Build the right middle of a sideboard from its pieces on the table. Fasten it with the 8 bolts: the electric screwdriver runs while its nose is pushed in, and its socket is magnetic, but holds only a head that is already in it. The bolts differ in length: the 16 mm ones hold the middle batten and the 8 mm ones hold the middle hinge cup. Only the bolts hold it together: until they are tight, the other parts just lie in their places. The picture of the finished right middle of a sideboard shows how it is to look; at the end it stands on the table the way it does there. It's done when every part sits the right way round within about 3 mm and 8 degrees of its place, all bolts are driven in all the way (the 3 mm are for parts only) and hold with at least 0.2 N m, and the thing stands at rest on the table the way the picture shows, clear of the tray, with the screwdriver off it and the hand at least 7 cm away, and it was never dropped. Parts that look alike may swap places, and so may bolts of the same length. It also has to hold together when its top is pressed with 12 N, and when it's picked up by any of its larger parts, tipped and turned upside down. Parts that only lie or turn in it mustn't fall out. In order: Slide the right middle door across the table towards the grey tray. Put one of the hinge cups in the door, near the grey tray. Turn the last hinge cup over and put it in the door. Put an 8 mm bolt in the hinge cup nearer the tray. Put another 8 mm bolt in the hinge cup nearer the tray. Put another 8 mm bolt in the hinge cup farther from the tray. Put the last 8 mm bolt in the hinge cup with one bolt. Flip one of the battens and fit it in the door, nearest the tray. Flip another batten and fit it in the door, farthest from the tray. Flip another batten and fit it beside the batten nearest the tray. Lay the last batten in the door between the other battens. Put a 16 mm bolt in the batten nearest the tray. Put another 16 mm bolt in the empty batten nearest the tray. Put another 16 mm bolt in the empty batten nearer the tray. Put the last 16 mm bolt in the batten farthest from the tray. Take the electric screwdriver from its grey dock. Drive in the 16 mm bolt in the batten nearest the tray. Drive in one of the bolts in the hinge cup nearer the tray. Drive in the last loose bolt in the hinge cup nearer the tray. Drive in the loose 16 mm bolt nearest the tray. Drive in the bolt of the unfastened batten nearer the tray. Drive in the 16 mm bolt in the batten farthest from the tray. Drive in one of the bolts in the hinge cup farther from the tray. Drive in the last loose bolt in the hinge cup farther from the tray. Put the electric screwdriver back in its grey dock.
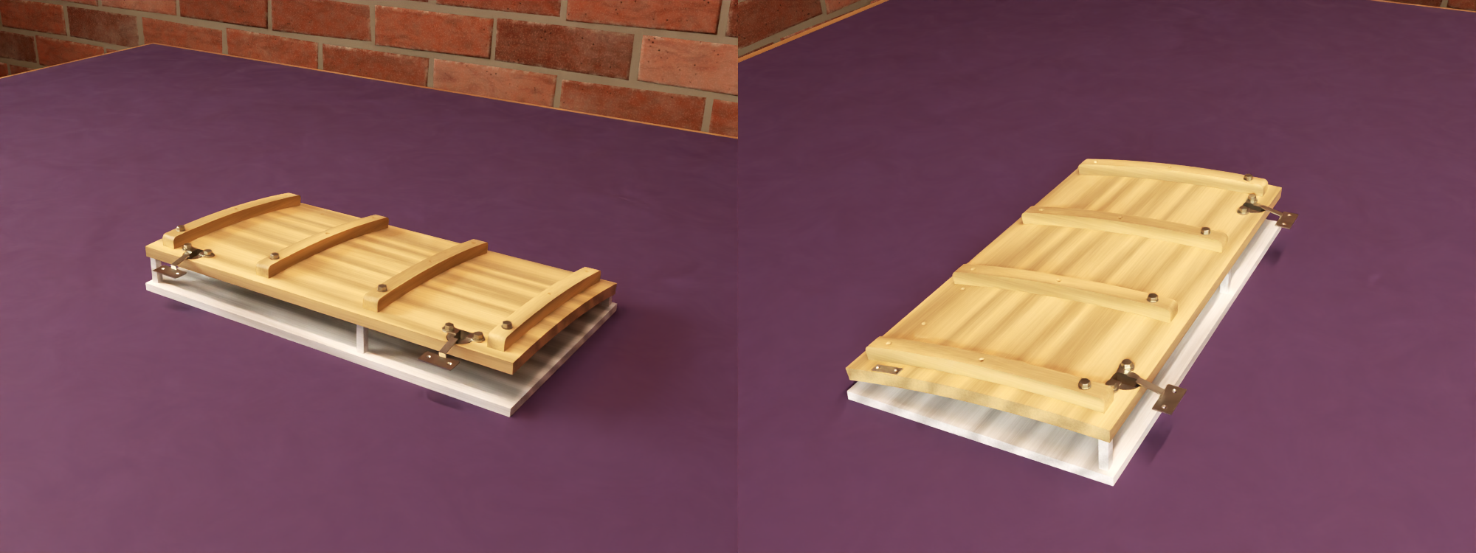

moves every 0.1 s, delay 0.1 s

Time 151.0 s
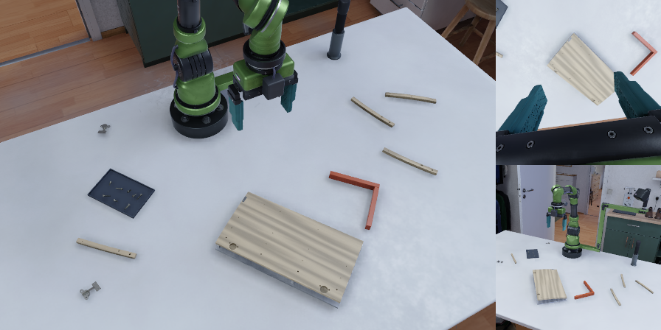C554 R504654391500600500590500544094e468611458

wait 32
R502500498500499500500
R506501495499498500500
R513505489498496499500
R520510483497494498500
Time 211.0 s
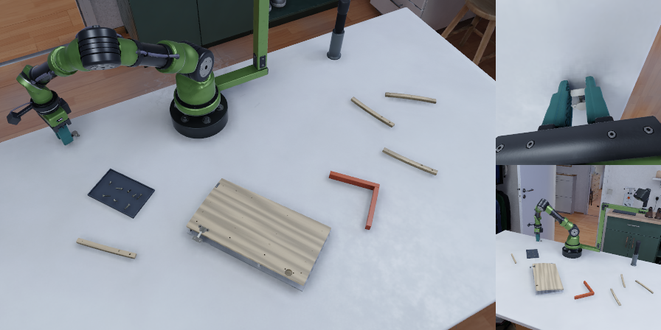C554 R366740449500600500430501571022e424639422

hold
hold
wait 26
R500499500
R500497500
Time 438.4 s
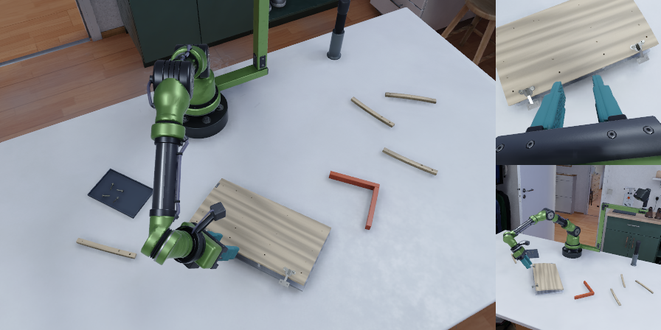C554 R481718354536586536581490443040e462643407

R464500502482467512500
R464500501481467509505
R464500501481468507500
R464500500481469505500
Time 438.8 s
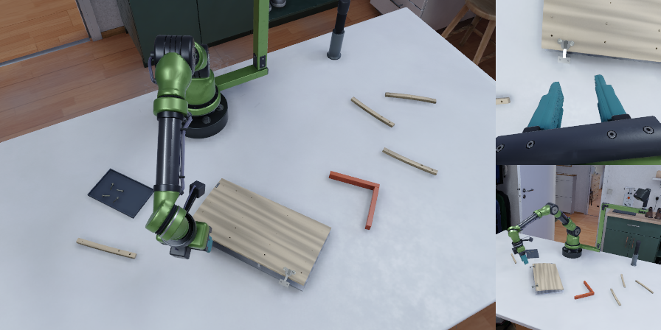C554 R465718355507598520600495492045e462632416

R465500500482468502500
R466501500484467500505
R466501501488466498500
R466501502492465498504
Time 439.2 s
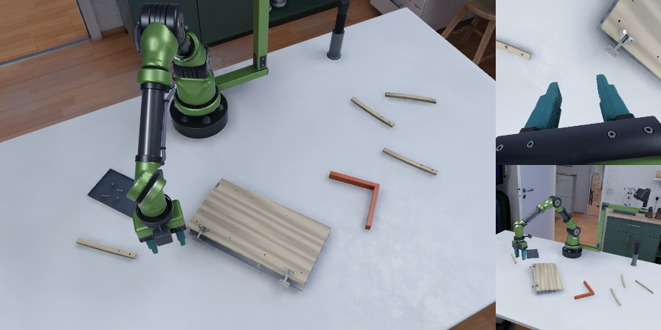C554 R449718355503600497591499542050e455624425

R465503503495464498500
R465505504497464499500
R466508505499466500500
R469509505500469500504
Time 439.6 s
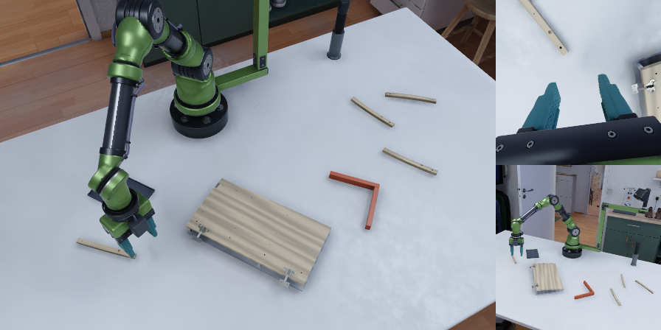C554 R434721357507600495556500583054e444625427

R474510504500475500500
R481509503500482500500
R489507502500489500500e498504495
R494505501500494500500
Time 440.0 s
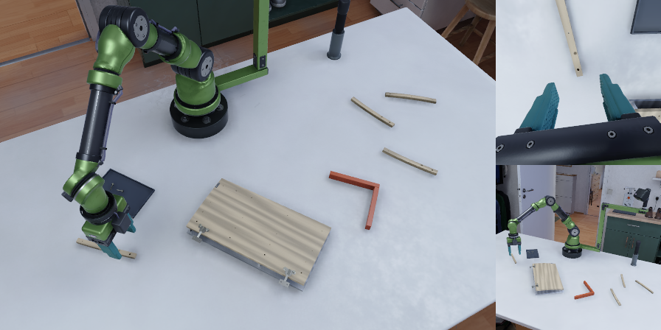C554 R425724359509600497529500596058e439628425

hold
hold
hold
hold
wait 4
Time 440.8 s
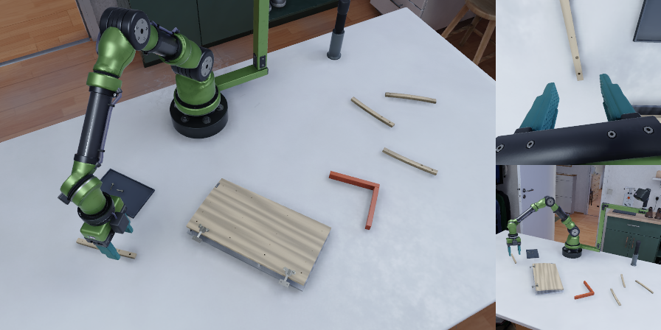C554 R424725359508600497527500596058e439628425

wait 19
R501502500500500500490
R503507499
R505514499500500500471
R507520499
R508523498500499500470
